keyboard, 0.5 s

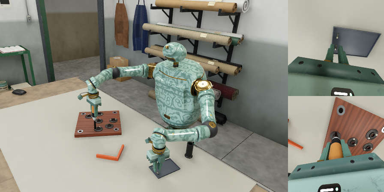R -299 713 1252, -1 100 -1, -66 0 75, 31. L 103 831 890, 1 100 0, 90 -1 43, 15. Base. Camera 863, 2 42 91, 100 -4 0

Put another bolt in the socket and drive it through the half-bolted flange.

R> f2 x31
